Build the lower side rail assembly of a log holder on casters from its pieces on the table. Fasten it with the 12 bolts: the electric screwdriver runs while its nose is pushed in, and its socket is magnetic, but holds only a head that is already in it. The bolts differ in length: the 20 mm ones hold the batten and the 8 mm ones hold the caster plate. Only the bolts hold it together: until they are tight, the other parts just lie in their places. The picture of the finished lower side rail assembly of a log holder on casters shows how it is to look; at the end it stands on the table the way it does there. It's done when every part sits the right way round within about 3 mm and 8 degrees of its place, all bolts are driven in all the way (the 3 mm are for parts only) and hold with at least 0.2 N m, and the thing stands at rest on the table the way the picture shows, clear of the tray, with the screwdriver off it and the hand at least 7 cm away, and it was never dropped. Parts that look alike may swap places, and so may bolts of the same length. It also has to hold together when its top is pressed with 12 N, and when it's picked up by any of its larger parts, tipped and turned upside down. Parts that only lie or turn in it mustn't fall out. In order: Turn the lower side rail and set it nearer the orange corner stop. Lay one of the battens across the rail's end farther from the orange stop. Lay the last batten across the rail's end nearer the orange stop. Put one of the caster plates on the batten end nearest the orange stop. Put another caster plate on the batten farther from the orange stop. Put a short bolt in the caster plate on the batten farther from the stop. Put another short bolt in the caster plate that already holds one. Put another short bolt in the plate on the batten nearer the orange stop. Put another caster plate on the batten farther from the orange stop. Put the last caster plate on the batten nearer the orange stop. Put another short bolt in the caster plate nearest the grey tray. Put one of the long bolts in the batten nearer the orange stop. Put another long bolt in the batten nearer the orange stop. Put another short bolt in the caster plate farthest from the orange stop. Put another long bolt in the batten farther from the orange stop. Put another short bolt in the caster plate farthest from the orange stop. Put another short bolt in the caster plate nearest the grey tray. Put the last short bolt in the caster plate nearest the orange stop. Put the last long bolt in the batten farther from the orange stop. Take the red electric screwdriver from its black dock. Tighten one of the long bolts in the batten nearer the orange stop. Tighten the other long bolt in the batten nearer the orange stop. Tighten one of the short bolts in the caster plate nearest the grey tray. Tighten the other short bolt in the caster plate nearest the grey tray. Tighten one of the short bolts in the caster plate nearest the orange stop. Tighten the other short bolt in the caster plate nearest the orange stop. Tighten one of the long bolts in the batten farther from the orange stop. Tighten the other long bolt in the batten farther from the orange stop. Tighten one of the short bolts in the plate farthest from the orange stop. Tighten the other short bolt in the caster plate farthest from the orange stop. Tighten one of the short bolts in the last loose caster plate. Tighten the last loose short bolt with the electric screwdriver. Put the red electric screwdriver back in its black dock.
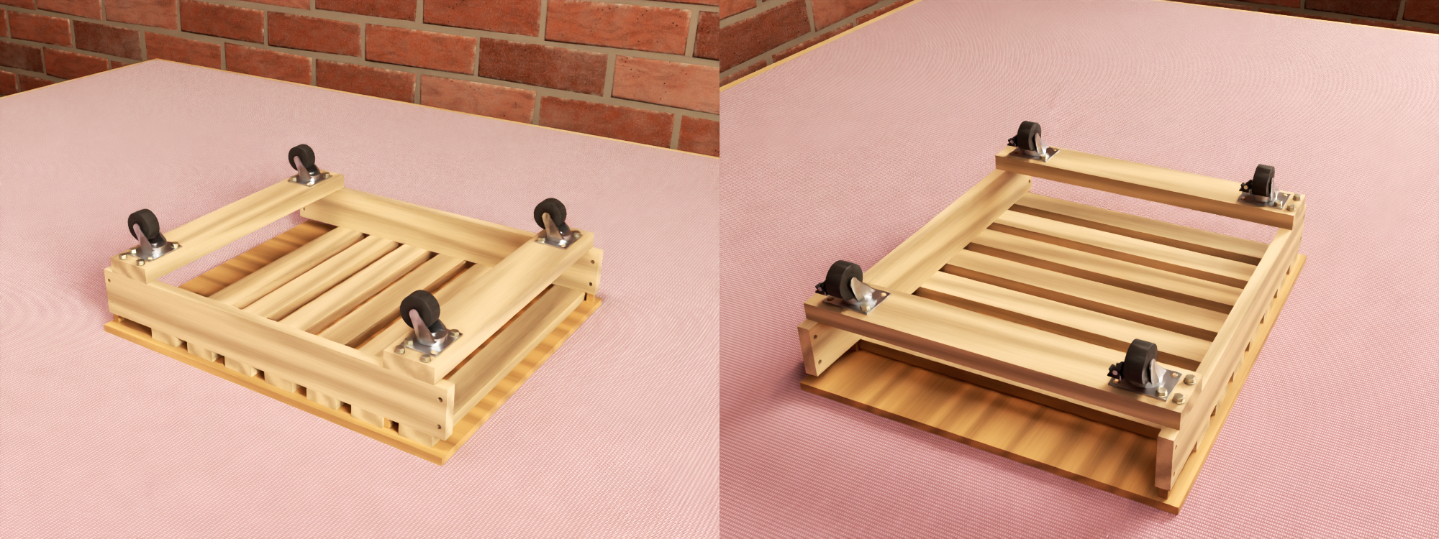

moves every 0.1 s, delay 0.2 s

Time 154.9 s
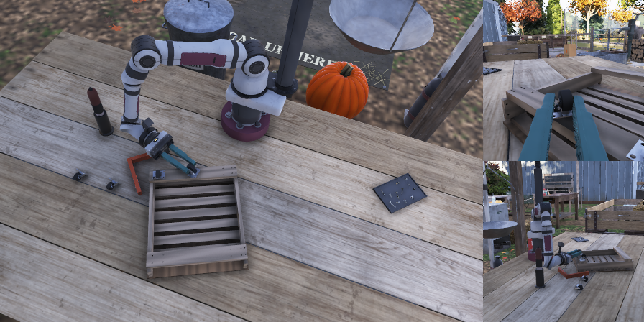C556 R479724393580499439440512421019

hold
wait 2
R500501500500500501514
R500501500500500501511
hold
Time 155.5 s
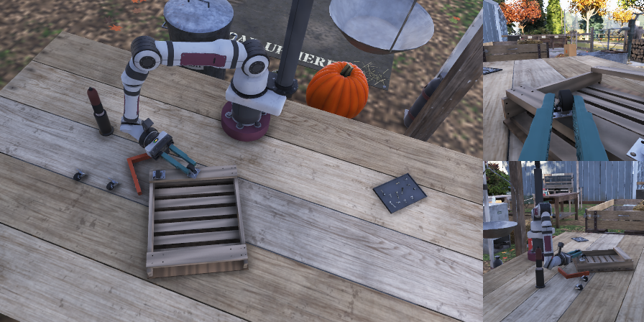C556 R479724393580499439440512421019

hold
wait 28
R499499501
R498499502
R497500503
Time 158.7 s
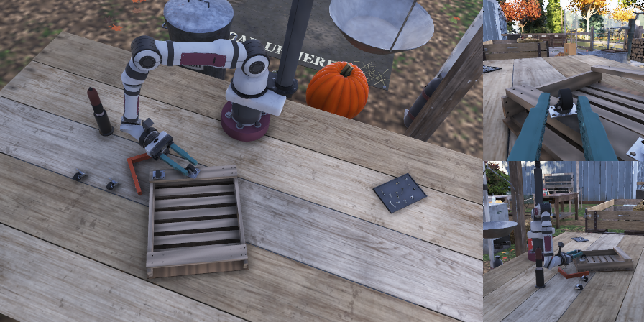C556 R479725393580500439440511421030

R495500504
R493500505
R493501505
R495500505
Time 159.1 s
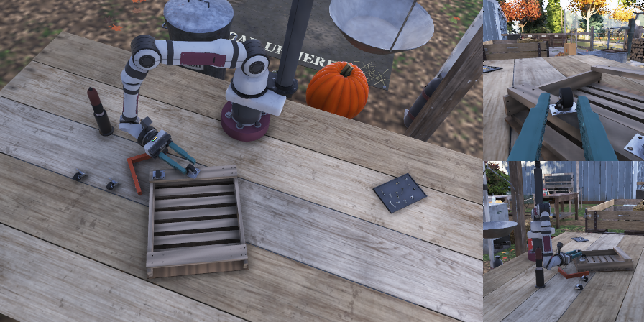C556 R478724395580500439440511421030

R496499504499499501500
R497498503499497504500
R499497502499495506500
R501495501499493508500
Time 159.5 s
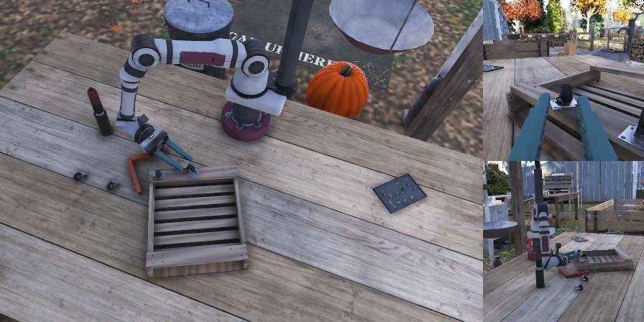C556 R475724397580500440440511421030

R501494502498491510504
R501492502498489511500
R501491502498488512500
R501492501497488512500
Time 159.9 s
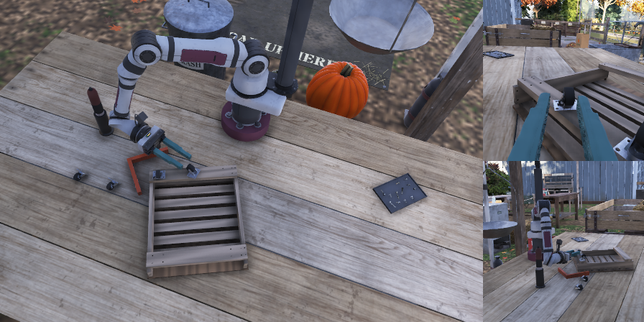C556 R475722397585509448448502415033

R502493501497488512500
R502493500497487512500
R502492500497486511500
R503493499497485511503
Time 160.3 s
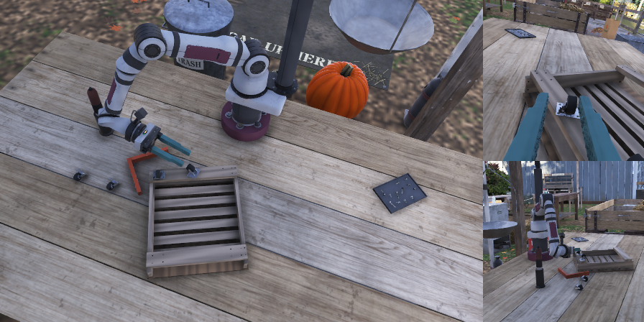C556 R476719398590523463465490407034

R504494499497485512500
R503495499496484513500
R503497499496482513500
R502498498497481514496
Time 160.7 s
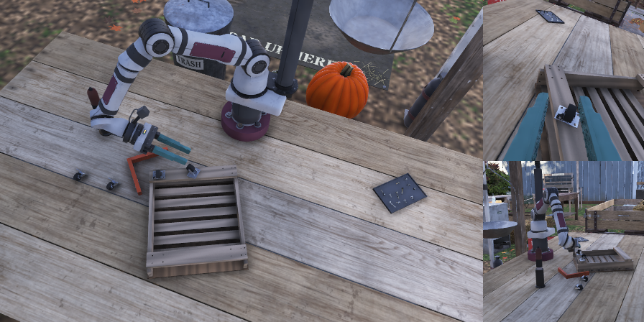C556 R477716398591538482489481403035

R501498497496481515500
R501499497496480515500
R501501497496480515500
R500502496496479516500
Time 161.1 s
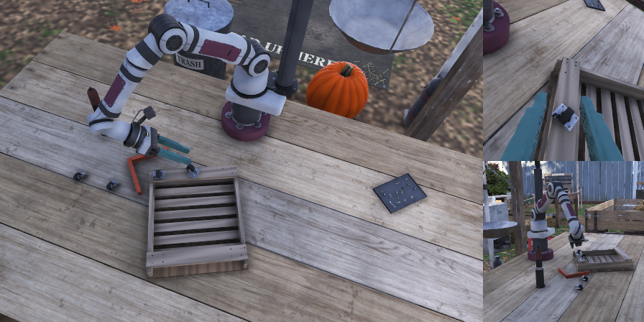C556 R478714397582557503521475405035

R500501496496479516500
R500501496496479516500
R499501496496478516500
R498501495496478516500
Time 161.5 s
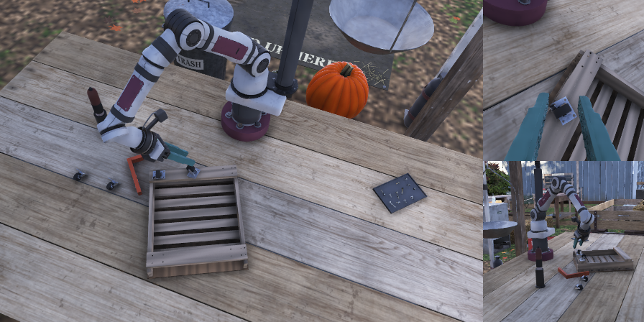C556 R478715395562575522555479419033

R498501494495479516500
R499501494495482514500
R500501494496485512500
R499501496497489508500
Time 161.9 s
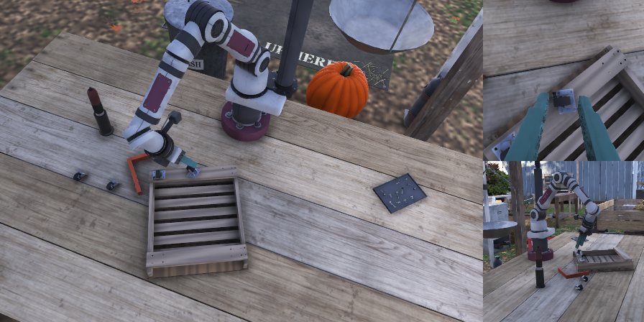C556 R478716393533589532582490443033

R499501497498494505500
R500501499499497503500
R500500500500499501500
hold
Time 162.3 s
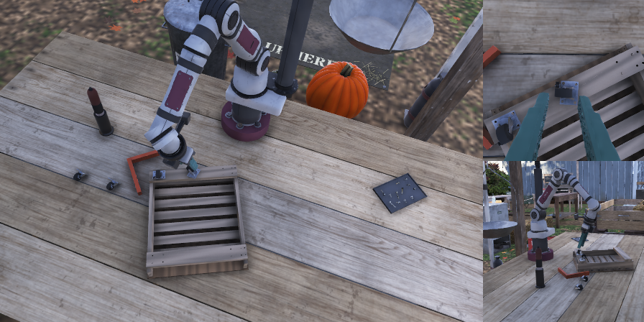C556 R478716391515594531591499459033

R500500500
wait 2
R500501500
R501505502
R502510504
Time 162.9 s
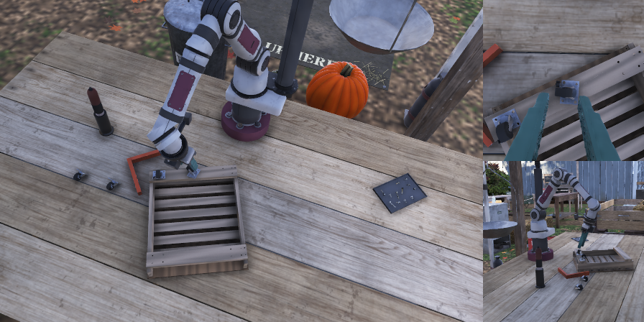C556 R478716391514594531591500459033

R502515505
R502516505500499499500
R502512503
R502508502500500500500
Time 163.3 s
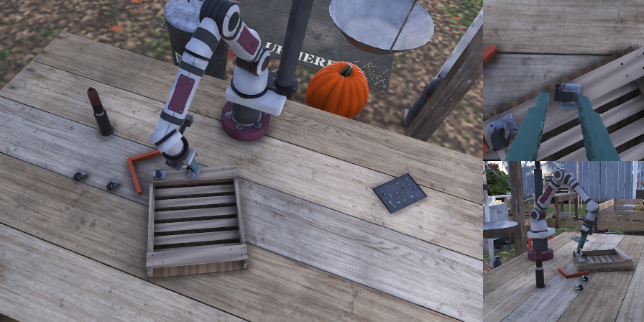C556 R478721393514594532591500459033

hold
hold
R499500500500500500467
hold
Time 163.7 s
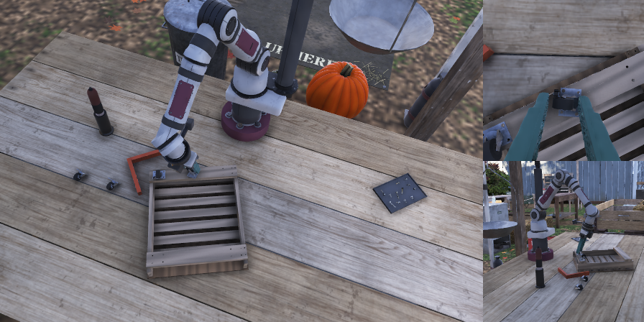C556 R479724394514594532592500460033

hold
hold
hold
hold
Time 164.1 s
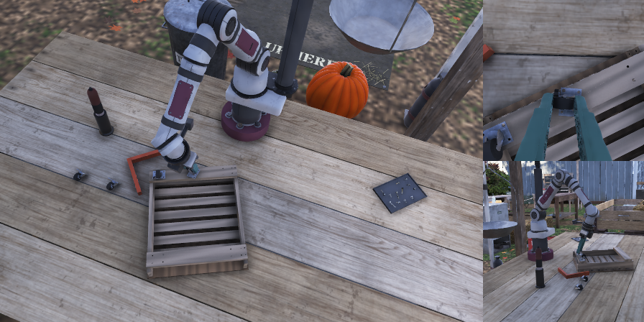C556 R479724394515594532592500460023

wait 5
R500499500
R501497500
R501495499500499500500
R499493497499497500500
R498491493499494500500
R496491486498488500500
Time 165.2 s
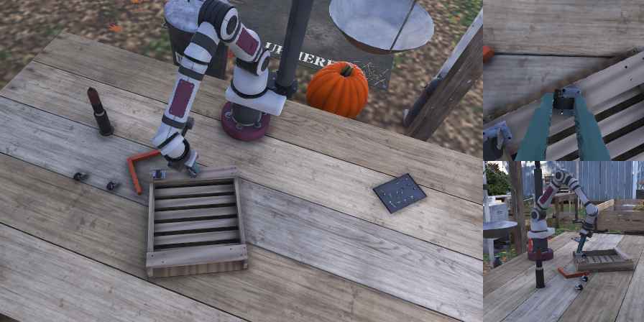C556 R479723394514594532592500460023

R495492480496482500500
R493495473495476499500
R492497468494472499500
R490499465494470500500
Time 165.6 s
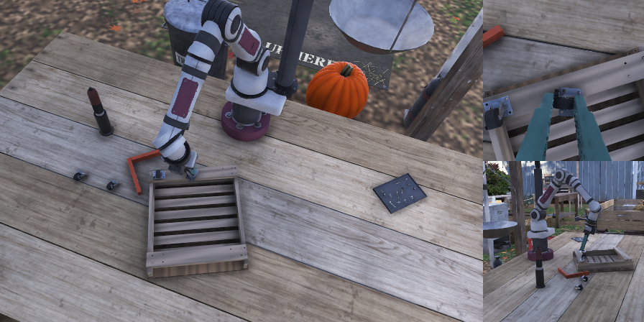C556 R478719388509595531597498477023

R489500463494468500500
R489500463495468501500
R490500464495468501500
R490499463496467502500
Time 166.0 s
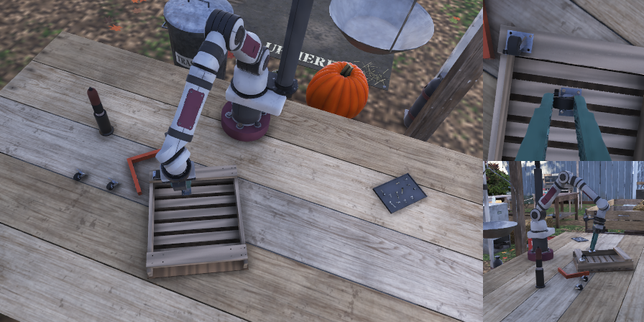C556 R474719373498597525597497522023

R490499462497467502500
R490500462498468503500
R489500463499468503500
R489499463500467504500
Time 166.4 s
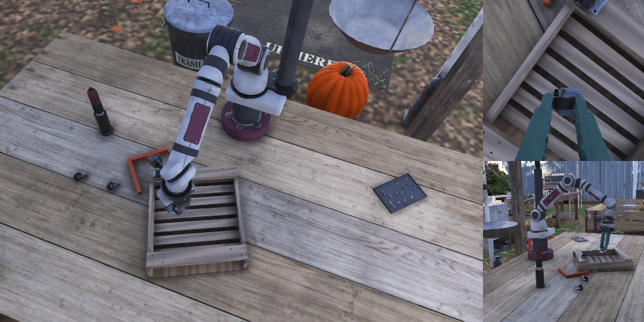C556 R470718357486598516575500566023

R489498463500467505500
R490499463501468505500
R490501465501470505500
R491504470501475505500
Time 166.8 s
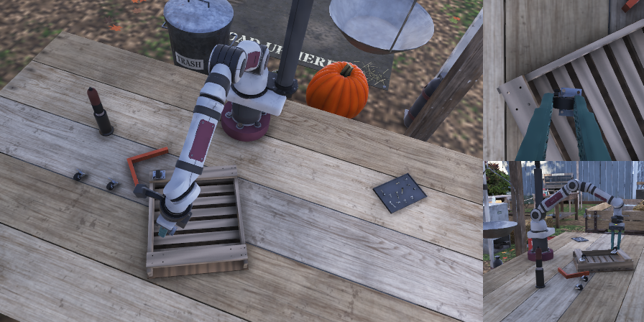C556 R466718341475596507535502593023

R493506475501480504500
R495507483501485503500
R497508489500491502500
R498507494500496501500
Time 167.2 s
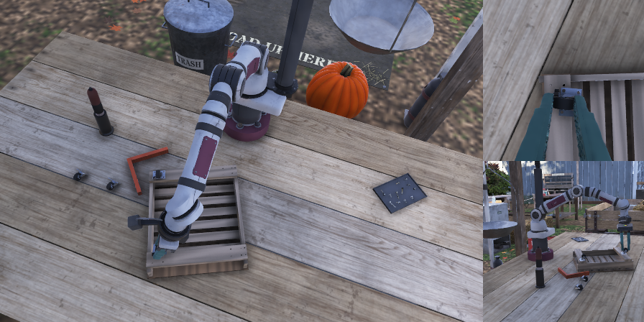C556 R463719327467594499498500600023

R499505498
R500502500
hold
hold
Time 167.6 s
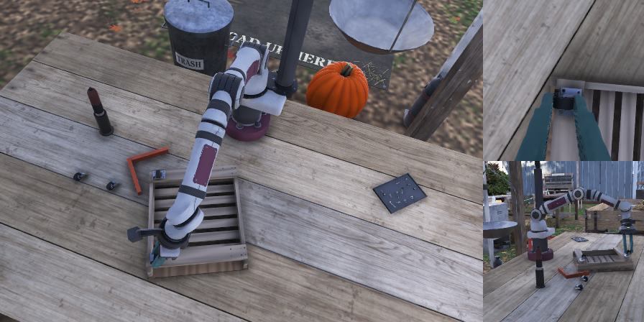C556 R462722324466594497489499599023

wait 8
R500502500
R500503500500500501500
R500504500
R500504500
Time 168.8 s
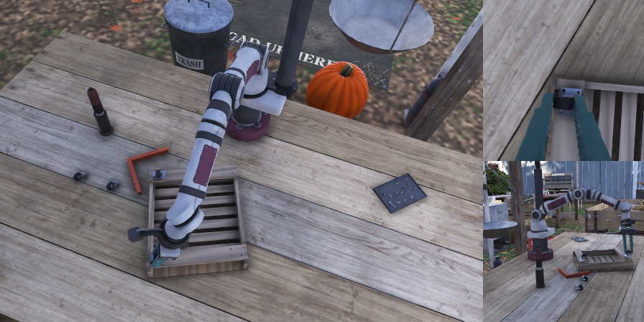C556 R462722324466594497490500599023

R500503500
R500502500
R500502500
R500502500
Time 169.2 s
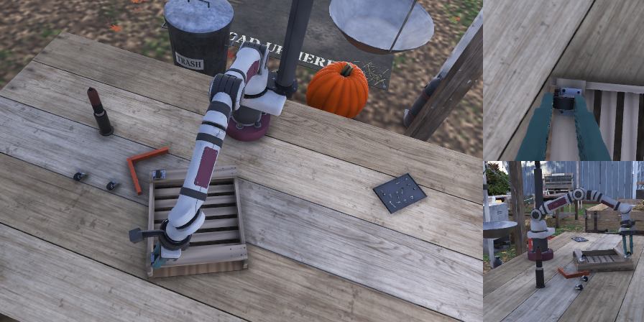C556 R462724324465594497490499599023

R500502500
hold
hold
hold
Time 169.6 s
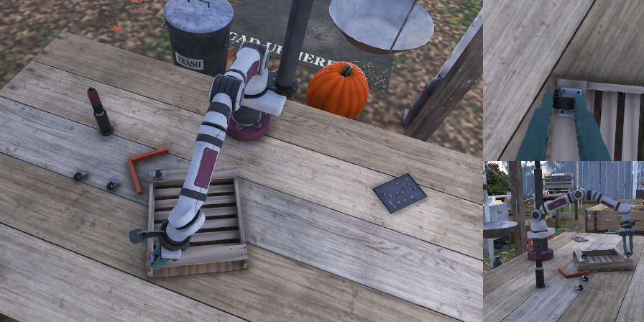C556 R462724324465594497489500599023

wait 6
R500501500500500500515
R500501500500500500511
hold
hold
hold
hold
hold
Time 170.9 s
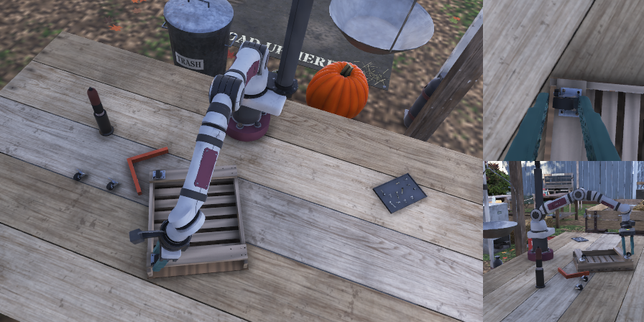C556 R462725324465594497489499599034

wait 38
R500499500
R501497500
R502495500
R504492500
R504491500
R503491500
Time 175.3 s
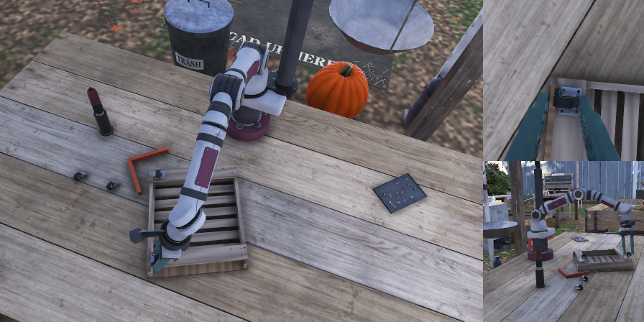C556 R463724324465594497489500599034

R505493501
R510496504500499499500
R517498506499499499503
R525500510499499498500
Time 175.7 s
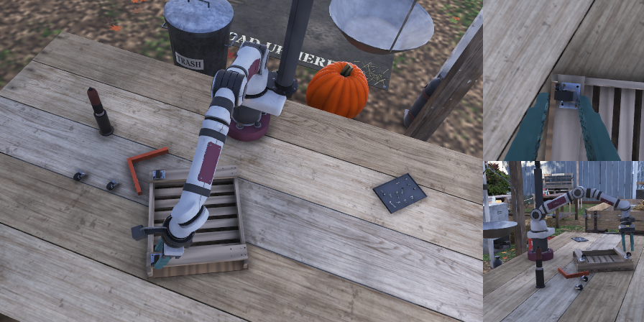C556 R465720325465594497489500599034

R533500513500498498496
R542501516500497497500
R549502520499497496492
R552502522499497496500
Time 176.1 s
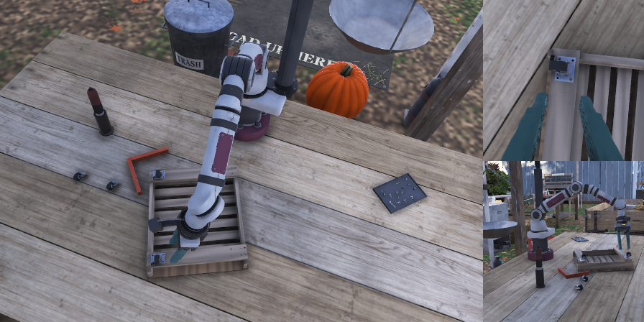C556 R475719329467594494487501599035

R553502522499497496500
R553503520500497495500
R553503519500497495495
R552503518500497495500
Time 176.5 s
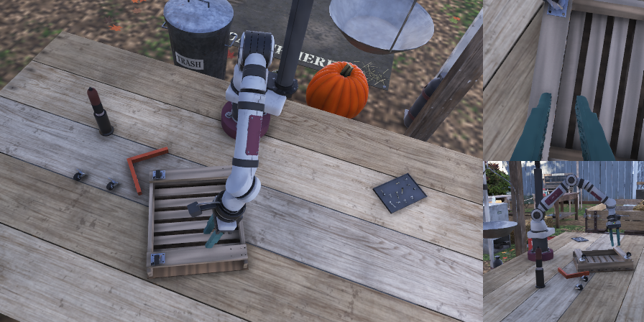C556 R497720339471595490482505598027

R551503519500497495500
R551504519500497495500
R551505520500497495496
R552504521501497495500
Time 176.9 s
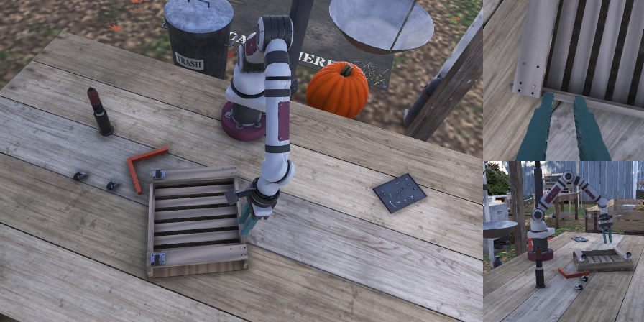C556 R519721348477597488478507597022

R553503520501497495500
R552504519501497495500
R551504519501497495496
R551503520501497495500
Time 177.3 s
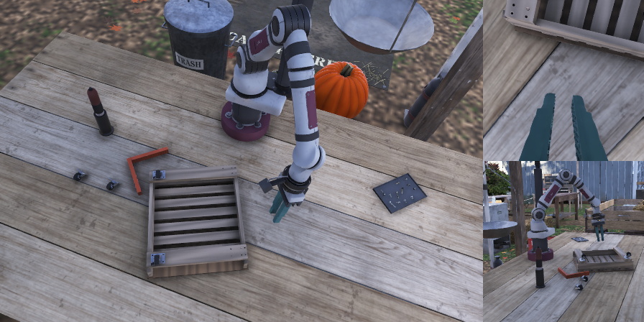C556 R541723357483598487474508596018

R552503520501497495500
R552505520502497495500
R551506520503497495497
R552506521503497496507
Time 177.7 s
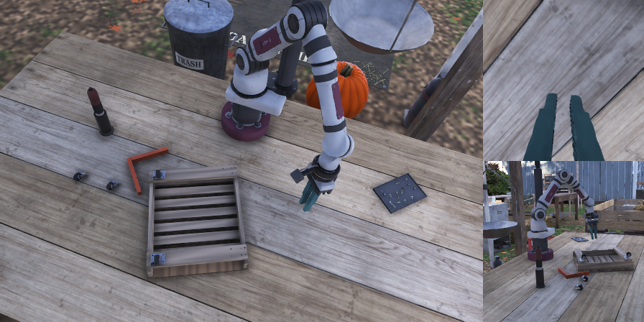C556 R563724366489599487470509595014

R552505521502497496500
R551506520502497496500
R551506519503497496500
R552506519503497497500
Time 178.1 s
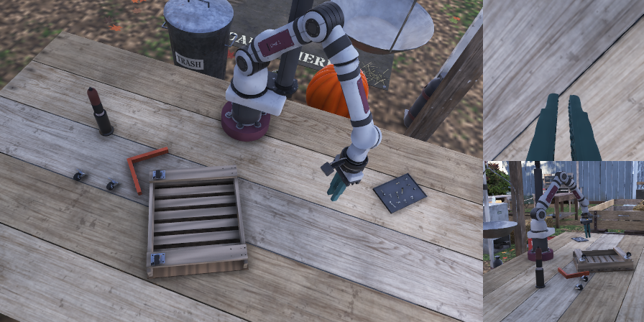C556 R585727376494599490466508594011

R553507520503497497500
R552508521504497497500
R551508520504497497500
R550508520503497498500
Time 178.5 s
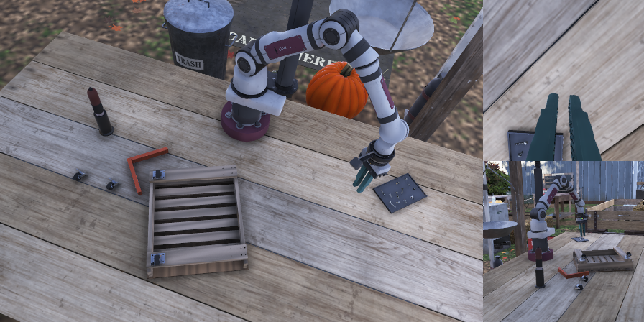C556 R606730386497600493463505593011

R547509519503497498500
R540508516
R531506513502498498500
R520504509
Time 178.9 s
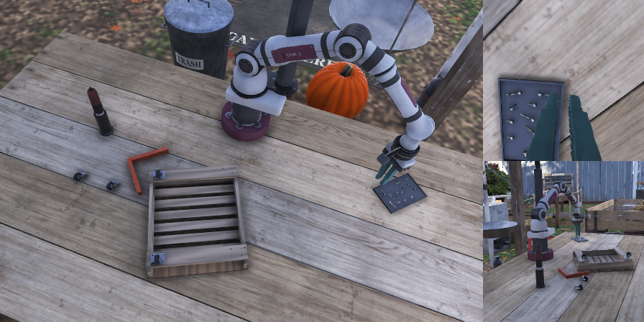C556 R627733395498600498459501591011

R512503505
R506502502
hold
hold
